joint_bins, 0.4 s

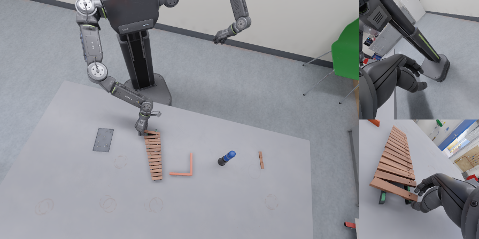R joints 66 16 -104 63 38 -73 115, 597 -142 31, 1 0 -100, 69 -72 1, 22, tips 13 22 104, 20 56 105, 6 56 105, -8 33 55, -18 33 50. L joints 7 111 -43 97 136 -81 -142, 254 497 229, 0 1 -100, 55 83 1, 21, tips 12 -22 105, 20 -56 105, 5 -56 105, -8 -34 56, -18 -33 50. Torso joints 782. Base. Camera 1027 -134 1137, -35 19 -92, 36 93 5

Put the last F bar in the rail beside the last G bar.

127 122 133 112 134 128 124 68 128 128 128 128 128 128 128 128 128 128 128 128 128 128 128 128 128 128 128 128 128 128 67 128 128 128 128 128 128 128 128 128 128 128 128 128 128 128 128 128 128 128
